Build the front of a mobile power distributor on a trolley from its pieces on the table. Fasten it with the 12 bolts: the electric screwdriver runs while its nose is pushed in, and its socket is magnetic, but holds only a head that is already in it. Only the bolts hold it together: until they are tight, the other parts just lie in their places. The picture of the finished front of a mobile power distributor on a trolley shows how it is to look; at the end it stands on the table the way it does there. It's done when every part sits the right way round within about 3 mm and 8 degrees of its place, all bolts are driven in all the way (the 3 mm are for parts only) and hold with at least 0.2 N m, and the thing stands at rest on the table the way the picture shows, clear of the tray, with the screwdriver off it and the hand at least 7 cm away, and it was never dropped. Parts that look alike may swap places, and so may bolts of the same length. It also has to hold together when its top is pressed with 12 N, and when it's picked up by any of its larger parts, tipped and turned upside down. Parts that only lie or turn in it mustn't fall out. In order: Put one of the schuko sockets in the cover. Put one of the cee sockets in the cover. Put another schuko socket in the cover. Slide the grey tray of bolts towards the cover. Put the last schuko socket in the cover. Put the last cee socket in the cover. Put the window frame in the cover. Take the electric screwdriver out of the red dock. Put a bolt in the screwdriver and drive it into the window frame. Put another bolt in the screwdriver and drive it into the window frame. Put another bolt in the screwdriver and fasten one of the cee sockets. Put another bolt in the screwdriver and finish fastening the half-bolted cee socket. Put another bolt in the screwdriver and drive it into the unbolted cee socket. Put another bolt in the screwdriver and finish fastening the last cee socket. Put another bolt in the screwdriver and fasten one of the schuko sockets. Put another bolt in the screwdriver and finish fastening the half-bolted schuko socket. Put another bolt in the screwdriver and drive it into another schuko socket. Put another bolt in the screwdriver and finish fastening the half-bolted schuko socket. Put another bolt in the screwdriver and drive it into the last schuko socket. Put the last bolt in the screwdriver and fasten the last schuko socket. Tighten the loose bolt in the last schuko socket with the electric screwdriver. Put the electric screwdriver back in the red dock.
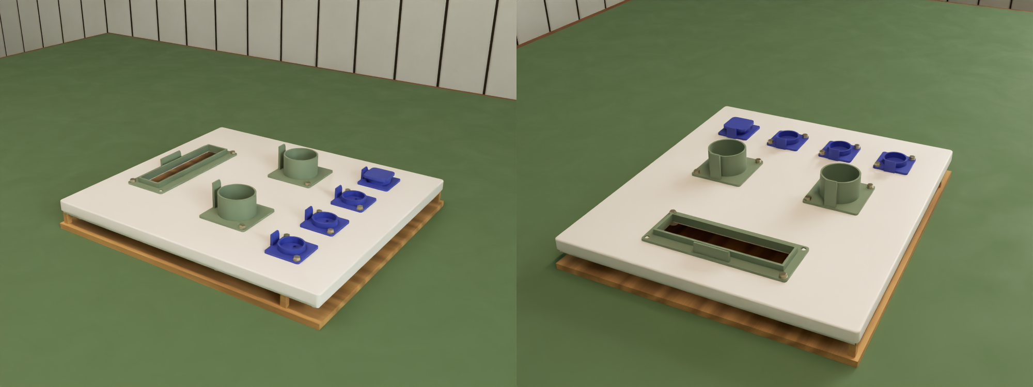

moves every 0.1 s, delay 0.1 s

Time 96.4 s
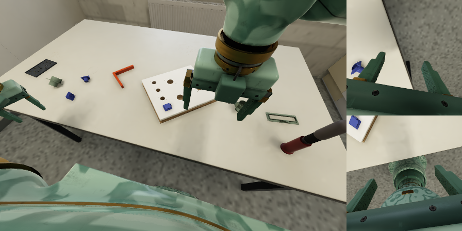C558 R519562292501600499596499474110e591515283 L357603320501600499429500429070e360541246 E515558

hold
hold
hold
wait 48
L500499500500500500478
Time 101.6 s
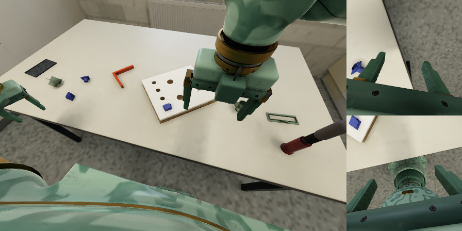C558 R519562292501600499596499474110e591515283 L357603320501600499429500429070e360541246 E515558

L502499507501496504500
L505498516501491509500
L509497526502486514500
L512496533503481518500
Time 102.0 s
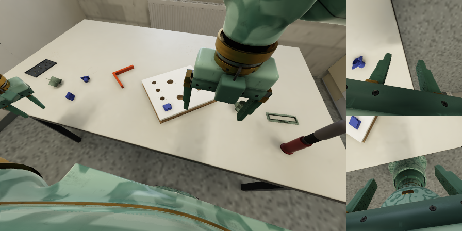C558 R519562292501600499596499473110e591515283 L358601326489599500439494421048e360540253 E515558

L513497539505478520500
L513498542507477522500
L513503542509477523500
L513509541510479523500
